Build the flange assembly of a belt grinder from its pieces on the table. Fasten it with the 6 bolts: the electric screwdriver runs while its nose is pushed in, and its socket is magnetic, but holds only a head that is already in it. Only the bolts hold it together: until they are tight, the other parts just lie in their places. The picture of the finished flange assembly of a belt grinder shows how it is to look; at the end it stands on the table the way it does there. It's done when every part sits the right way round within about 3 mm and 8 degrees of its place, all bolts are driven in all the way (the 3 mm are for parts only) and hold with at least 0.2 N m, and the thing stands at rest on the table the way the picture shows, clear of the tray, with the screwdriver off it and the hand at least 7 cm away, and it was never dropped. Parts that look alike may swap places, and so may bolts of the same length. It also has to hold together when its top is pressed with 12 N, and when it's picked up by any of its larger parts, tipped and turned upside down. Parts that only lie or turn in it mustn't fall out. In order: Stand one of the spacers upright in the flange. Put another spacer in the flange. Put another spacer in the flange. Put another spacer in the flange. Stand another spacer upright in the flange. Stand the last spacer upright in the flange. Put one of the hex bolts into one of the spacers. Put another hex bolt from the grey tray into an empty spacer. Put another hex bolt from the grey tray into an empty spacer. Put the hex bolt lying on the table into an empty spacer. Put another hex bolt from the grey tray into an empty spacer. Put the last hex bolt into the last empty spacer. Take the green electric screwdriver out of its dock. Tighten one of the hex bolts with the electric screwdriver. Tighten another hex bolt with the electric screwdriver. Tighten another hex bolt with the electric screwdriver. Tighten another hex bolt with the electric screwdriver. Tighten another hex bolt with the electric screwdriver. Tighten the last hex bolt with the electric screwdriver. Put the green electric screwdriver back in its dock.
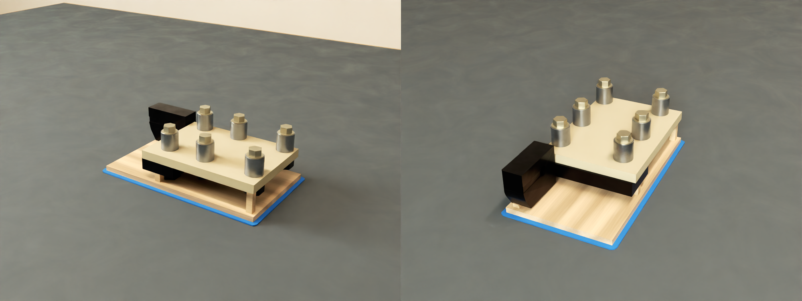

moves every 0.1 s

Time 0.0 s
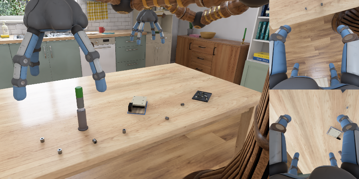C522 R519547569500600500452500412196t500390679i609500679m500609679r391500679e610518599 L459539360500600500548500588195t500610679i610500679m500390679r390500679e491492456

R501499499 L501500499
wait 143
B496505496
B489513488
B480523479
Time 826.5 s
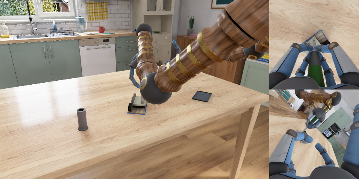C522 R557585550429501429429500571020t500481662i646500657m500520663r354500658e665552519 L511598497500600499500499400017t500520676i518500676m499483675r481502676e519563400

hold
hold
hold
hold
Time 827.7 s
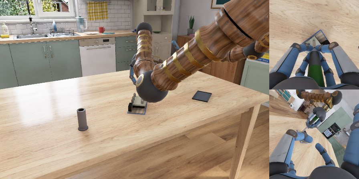C522 R556585551429501429429500571020t500481662i646500657m500520663r354500658e665552519 L511596497500600498500498400018t500520676i518499676m499482675r481501676e516561400

L501485501m501521486e483483503
L502485507e485479509
L503490515e487476514
L503495520e489475517
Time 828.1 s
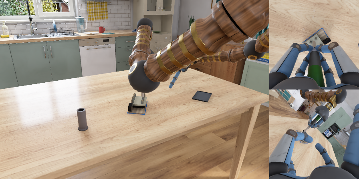C522 R556584550429501429429500571020t500481662i646500657m500520663r354500658e665552519 L512591502499600498500498400018t500520676i518500676m499482675r481502676e509553403

L503499518e493480515
L502502510
L501503503
hold
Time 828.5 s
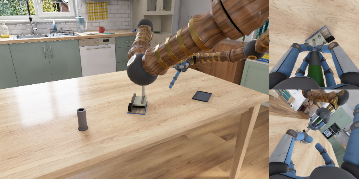C522 R556585550429501429429500571020t500481662i646500657m500520663r354500658e666553519 L513593507499600498500498400018t500520676i518500676m499482675r481502676e508548407

hold
L500499499501500500500
hold
hold
hold
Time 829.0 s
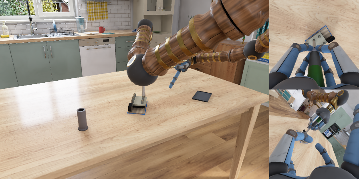C522 R556585550429501429429500571020t500481662i646500657m500520663r354500658e666553519 L513593507499600498500498400018t500520676i518500676m499482675r481502676e508549407

hold
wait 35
L501500498
L501503498
L500506498
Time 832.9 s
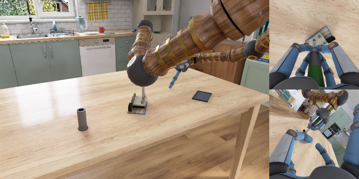C522 R556585550429501429429500571020t500481662i646500657m500520663r354500658e666553519 L513594507499600498500498400018t500520676i518500676m499483675r481502676e508549406

L500507498
L500509498
Lm501522486
hold
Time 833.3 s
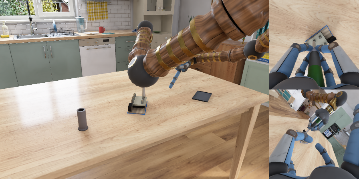C522 R557585550429501429429500571020t500481662i646500657m500520663r354500658e665552519 L513595507500600499500499400017t500520676i518499676m499482675r481501676e509550406

hold
Lm501521486
L499505498r522498486
L500506498
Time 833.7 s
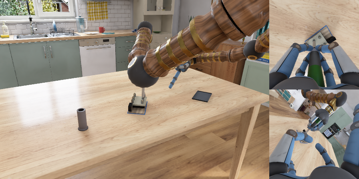C522 R556585550429501429429500571020t500481662i646500657m500520663r354500658e665552519 L512596507499600499501499400018t500520676i518500676m499483675r481502676e509550406

hold
hold
hold
hold
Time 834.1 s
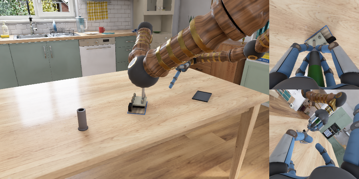C522 R556585550429501429429500571020t500481662i646500657m500520663r354500658e665552519 L513596507499600499500499400017t500520676i518500676m499483675r481502676e509550406

hold
L500504498e521515504
L500505498
L501506497
